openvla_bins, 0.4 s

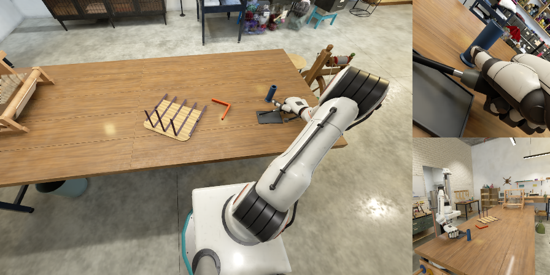R 493 -150 1037, 4 28 96, -6 -96 28, 0, tips 92 136 113, 31 50 90, 8 53 78, -17 56 72, -41 64 74. Base. Camera 790, 0 -53 -85

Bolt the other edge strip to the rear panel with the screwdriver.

129 128 128 128 128 128 0 128 128 128 128 128 128 128 128 128 128 128 128 128 128 128 128 128 128
